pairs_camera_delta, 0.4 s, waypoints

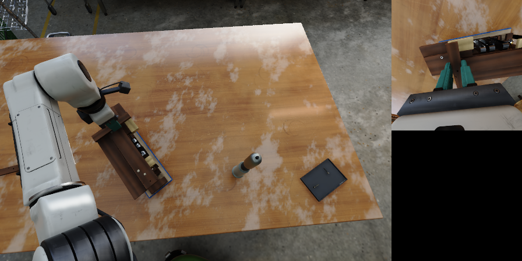R -261 -23 573, -1 38 93, 64 72 -28, 23. Base. Head 20 68. Camera 706, 0 -37 -93

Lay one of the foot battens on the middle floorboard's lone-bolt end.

position x=+0 y=+0 z=+4 rotation rx=-2.1 ry=-1.7 rz=+1.2 grip=-23
